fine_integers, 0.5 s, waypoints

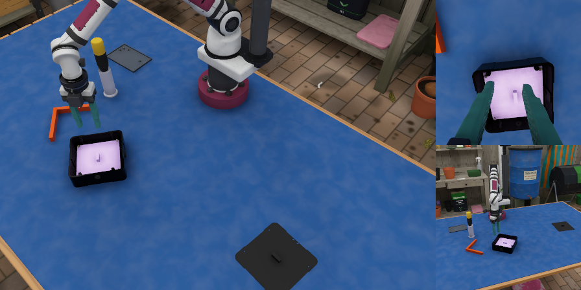R 443 -112 111, 3 2 -100, -66 75 -1, 40. Camera 776 697 961, -47 -44 -77, -68 73 0
44253,-11236,11087,-10937,29083,83,3966

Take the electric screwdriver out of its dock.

38512,-18644,16397,-5488,30647,-56,5165
